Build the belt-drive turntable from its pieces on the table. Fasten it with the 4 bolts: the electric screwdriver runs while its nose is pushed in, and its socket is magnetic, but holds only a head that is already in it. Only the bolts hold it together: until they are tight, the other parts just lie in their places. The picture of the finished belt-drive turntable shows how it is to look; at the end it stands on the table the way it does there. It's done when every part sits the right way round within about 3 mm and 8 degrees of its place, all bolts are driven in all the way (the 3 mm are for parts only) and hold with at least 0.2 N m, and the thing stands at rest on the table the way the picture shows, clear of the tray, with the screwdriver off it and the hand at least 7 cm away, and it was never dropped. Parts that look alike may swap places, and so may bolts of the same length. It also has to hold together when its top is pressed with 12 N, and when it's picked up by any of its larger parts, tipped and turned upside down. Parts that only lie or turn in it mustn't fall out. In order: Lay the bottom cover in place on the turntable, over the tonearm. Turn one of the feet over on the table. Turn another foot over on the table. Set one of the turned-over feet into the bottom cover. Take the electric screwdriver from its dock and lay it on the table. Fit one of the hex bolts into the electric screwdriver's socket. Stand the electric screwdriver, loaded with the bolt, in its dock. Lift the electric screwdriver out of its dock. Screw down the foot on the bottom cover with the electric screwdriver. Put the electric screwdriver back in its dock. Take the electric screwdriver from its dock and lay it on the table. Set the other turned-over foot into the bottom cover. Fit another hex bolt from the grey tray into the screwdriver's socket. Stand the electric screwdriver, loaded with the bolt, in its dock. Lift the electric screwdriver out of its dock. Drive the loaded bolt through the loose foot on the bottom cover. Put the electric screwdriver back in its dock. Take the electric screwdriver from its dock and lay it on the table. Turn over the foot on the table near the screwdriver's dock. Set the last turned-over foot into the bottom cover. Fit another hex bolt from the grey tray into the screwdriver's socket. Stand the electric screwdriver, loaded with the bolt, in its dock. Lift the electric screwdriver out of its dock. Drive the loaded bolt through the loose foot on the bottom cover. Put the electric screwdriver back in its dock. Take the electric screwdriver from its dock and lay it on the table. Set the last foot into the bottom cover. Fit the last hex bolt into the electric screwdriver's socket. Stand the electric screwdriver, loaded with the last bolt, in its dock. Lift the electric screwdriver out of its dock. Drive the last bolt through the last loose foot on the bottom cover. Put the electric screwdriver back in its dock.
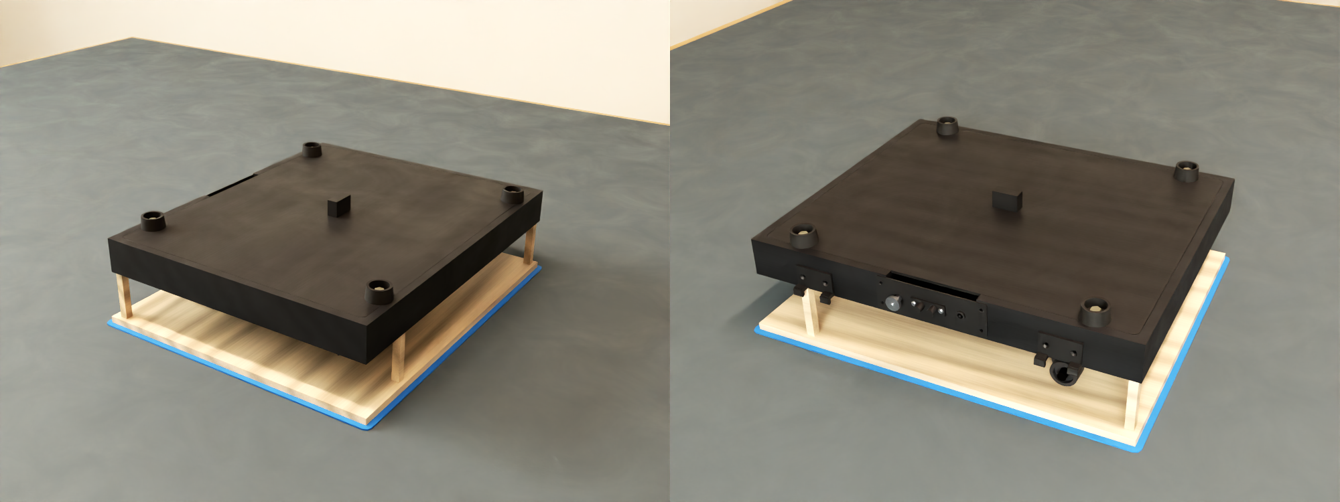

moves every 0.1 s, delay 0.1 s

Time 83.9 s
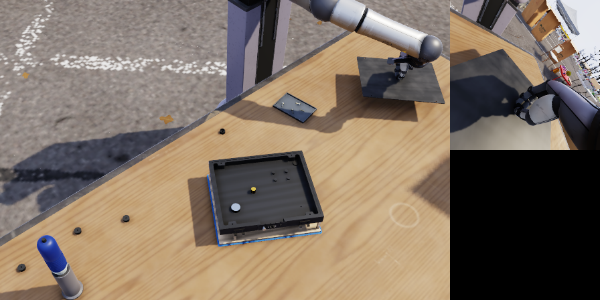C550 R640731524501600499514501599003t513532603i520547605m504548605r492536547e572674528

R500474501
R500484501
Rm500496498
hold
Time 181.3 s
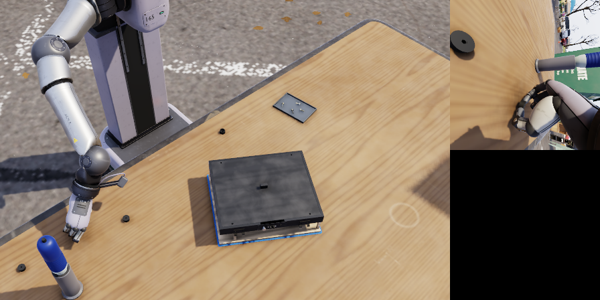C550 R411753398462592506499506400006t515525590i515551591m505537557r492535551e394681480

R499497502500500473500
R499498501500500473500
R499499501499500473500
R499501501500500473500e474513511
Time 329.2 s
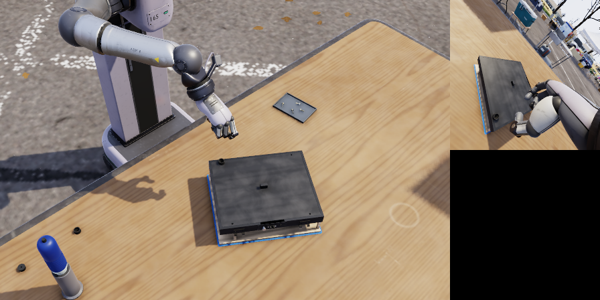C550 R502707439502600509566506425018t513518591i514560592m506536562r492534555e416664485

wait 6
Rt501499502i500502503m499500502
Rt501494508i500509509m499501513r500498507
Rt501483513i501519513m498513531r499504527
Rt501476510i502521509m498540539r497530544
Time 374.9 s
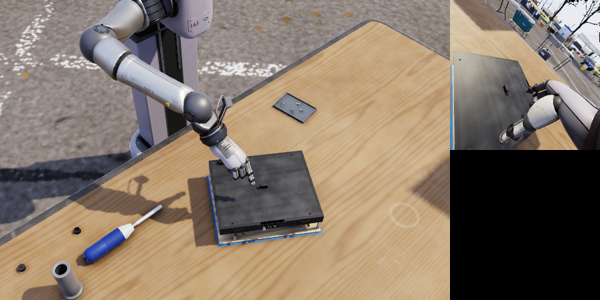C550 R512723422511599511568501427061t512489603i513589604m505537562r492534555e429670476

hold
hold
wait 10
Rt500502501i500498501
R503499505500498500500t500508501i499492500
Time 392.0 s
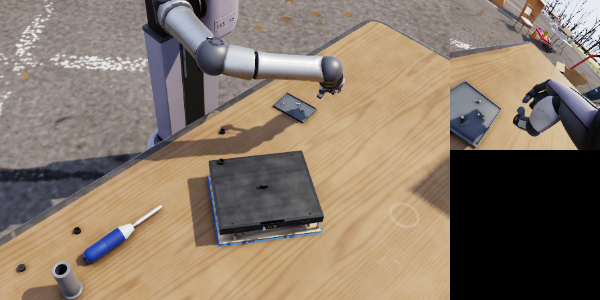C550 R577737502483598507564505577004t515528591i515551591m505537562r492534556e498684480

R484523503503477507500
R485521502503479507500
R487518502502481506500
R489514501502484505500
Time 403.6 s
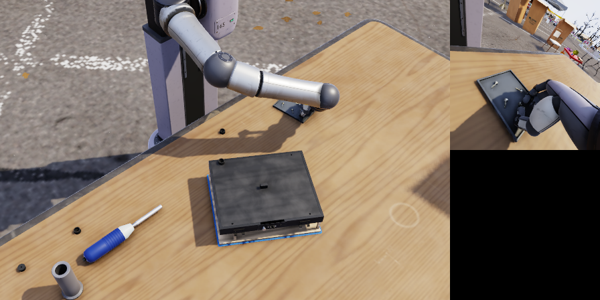C550 R565755504469595506536506593004t515528591i515551591m505537562r492534556e501694481

hold
hold
hold
hold
Ri500501500
hold
hold
hold
hold
Ri499501501
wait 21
Ri499502500
hold
hold
hold
hold
Ri499500501
hold
hold
hold
hold
hold
hold
Ri500500501
hold
hold
R500501500500500500500
hold
hold
Ri499500500
hold
hold
hold
hold
hold
hold
hold
hold
hold
hold
hold
hold
hold
hold
hold
Ri500499500
hold
hold
hold
hold
hold
hold
Ri499500500
hold
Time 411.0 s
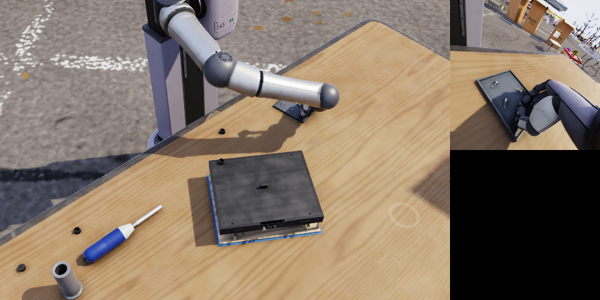C550 R565755504470595506536505593003t515528590i515551591m505537562r492534556e501694481

hold
hold
hold
Ri500501500
hold
hold
hold
Ri499500501
hold
R500500501
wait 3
Rt500504500i500496501
hold
Rt500504500i501495500
Rt500503500i501495500
Rt500503500i501495499
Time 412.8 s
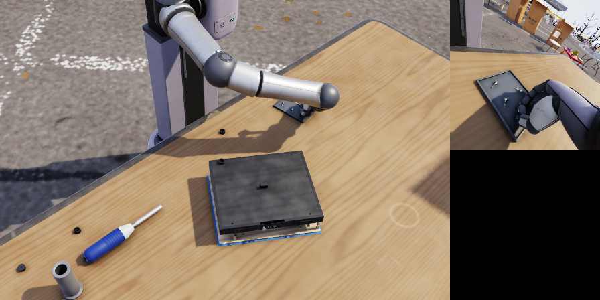C550 R565755504470595506536506593000t515532591i516547592m505537562r492534556e501694481

Rt500503500i500496500
Rt500499500i499500500
Rt500501498i500498498m500500499r500500499
Rt501502498i501497498m500500497r500500497
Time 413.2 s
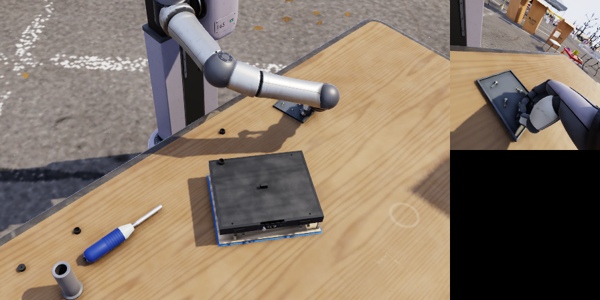C550 R565755504470595506536506593000t515533591i516544592m505537562r492534556e501694481

Rt500503499
Rm500500497
R499499501m500500497r500500498
R499498501r500500498
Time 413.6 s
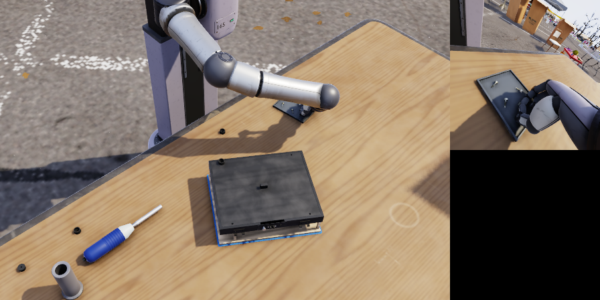C550 R565755504470595506536506593000t515533590i516544591m505537559r492534553e501694481

R499496501m500500498r500500498
R500494501r500501498
R500491502
R500488502
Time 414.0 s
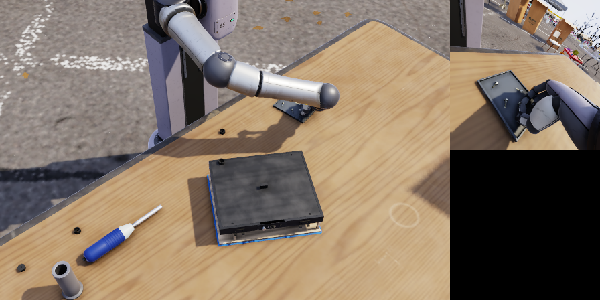C550 R565754504469595506536506593000t515533590i516544592m505537556r492535550e501693481

R500483502
R500478501
R500474501
R500472501
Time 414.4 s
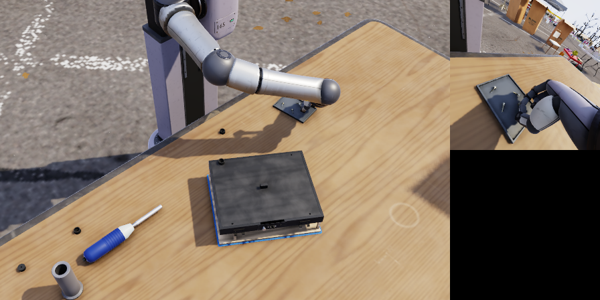C550 R565749504470595506536506593000t515533590i516544592m505537556r492535550e500690480

R500478501
Rt501502499
hold
hold
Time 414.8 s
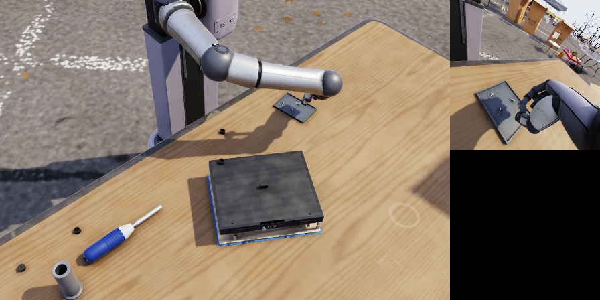C550 R565743504470595506536506593000t515533590i516544592m505537556r492535550e500687480

hold
hold
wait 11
R500495501
R499488501e498498499
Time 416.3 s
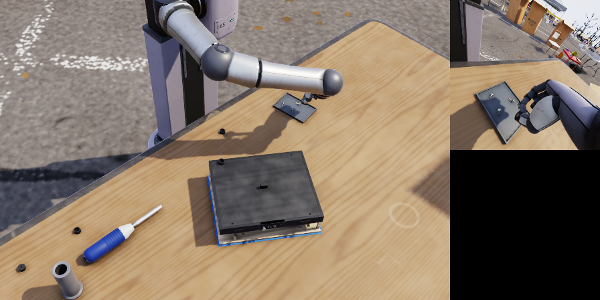C550 R565743504469595506536506593000t515533590i516544592m505537556r492535550e500687480

R499477501
R499466501
R499458501
R500455501
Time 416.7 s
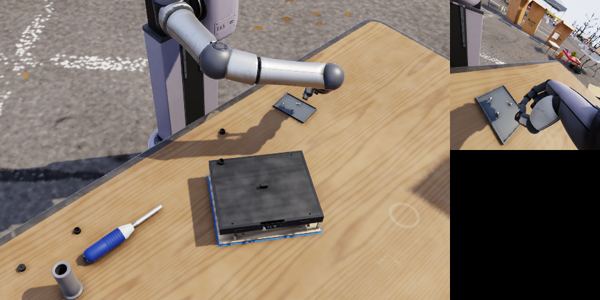C550 R565734504470595506536506593000t515533590i516544592m505537556r492535550e499684480

R500460500
R500467500
R500478501
R500487501
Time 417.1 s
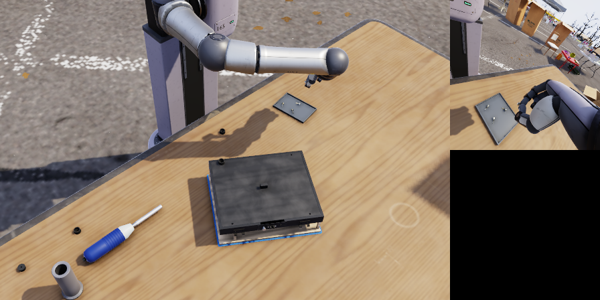C550 R565724504470595506537506593000t515533590i516544592m505537556r492535550e498679481

hold
hold
hold
hold
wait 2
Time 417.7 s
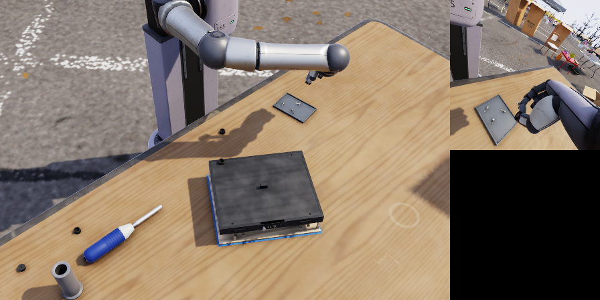C550 R565722504469595506536506593000t515533590i516544592m505537556r492535550e498678481

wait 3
Re501487503
Re502477507
Re504468511
Re505466514
Re507466517
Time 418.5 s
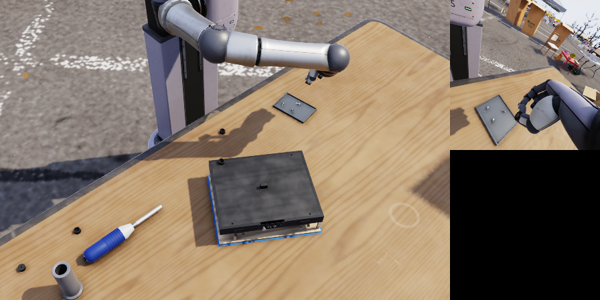C550 R565722504469595506536506593000t515533590i516544592m505537556r492535550e499671483

Re508468519
Re510469521
Re510474520
hold
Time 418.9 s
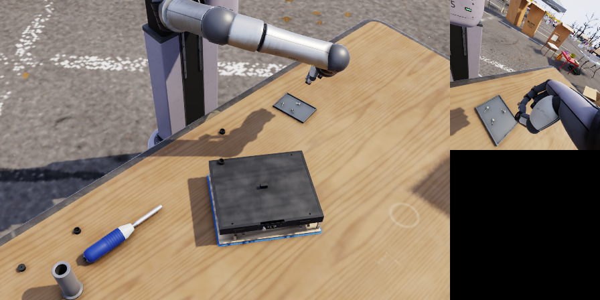C550 R565722504469595506536506593000t515533590i516544592m505537556r492535550e502661489

hold
hold
hold
hold
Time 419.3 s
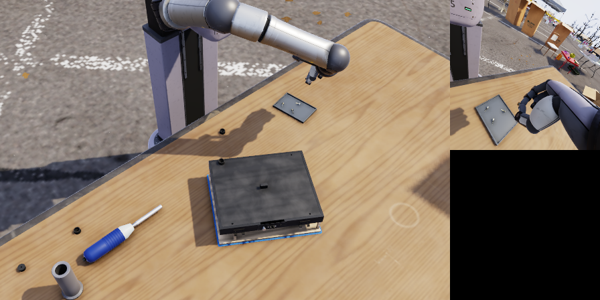C550 R565722504469595506536506593000t515533590i516544592m505537556r492535550e503659491

hold
Rt500502499
hold
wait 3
B501495500
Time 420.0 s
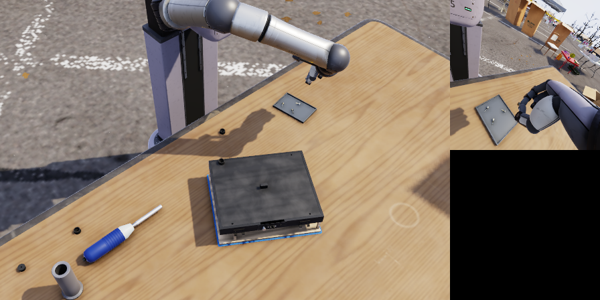C550 R565722504469595506536506593000t515533590i516544592m505537556r492535550e503659491

B503484500
B506470500
B509457500
B511447500
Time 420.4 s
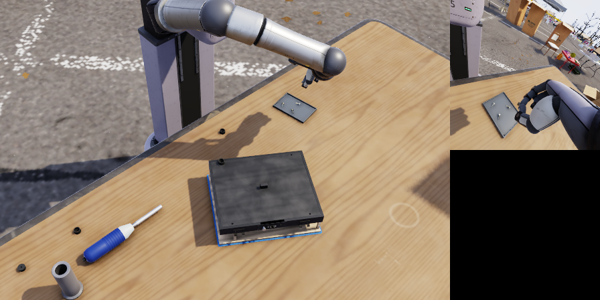C550 R559722496469595506536506593000t515533590i516544592m505537556r492535550e496659482

B513440500
B513437500
B513436500
B512439500
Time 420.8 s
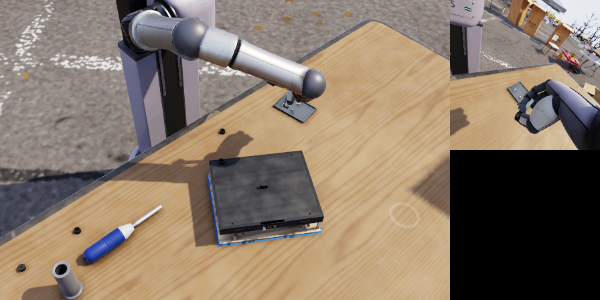C550 R543722475469595506536506593000t515533590i516544592m505537556r492535550e481659462

B512444500
B510454500
B507465500
B504479500
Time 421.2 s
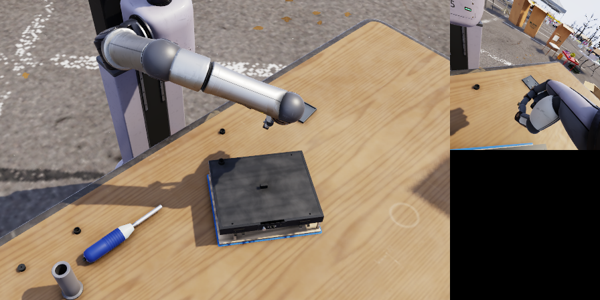C550 R530722458469595507537505593000t515533590i516544592m505537556r492535550e469659446

Ri500497498
hold
hold
hold
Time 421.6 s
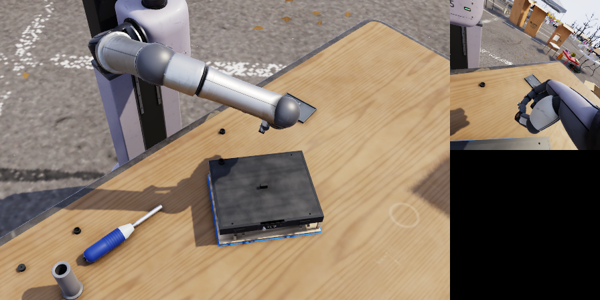C550 R530722458469595506536506593000t515533590i516544592m505537556r492535550e468659444

hold
hold
hold
hold
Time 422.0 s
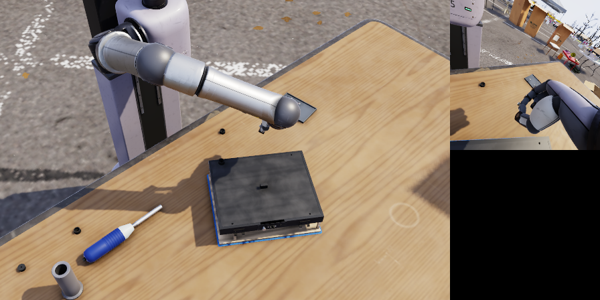C550 R529722457469595506536506593000t515533590i516544592m505537556r492535550e467659444

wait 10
R499499500
R494499497500497500500
R488500493500493500500
R477500487500488501500
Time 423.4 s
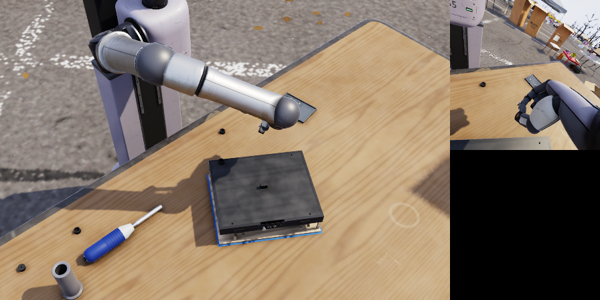C550 R528722456469595506534506594000t515533590i516544592m505537556r492535550e467659444

R467500482500483501500
R456500476501478502500
R449500471501473502500
R443499467501470503500
